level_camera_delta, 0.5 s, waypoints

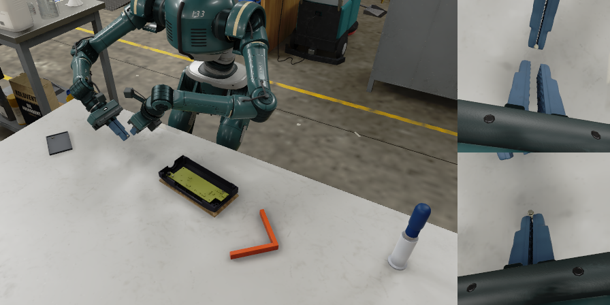R -356 782 1024, 66 64 -40, -51 0 -86, 2. L -303 730 990, -54 78 32, 52 1 85, 10. Base. Camera 854, 0 64 77, 100 0 0

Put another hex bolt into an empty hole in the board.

R502503499500500500499 L471526522502498501500 B500500500
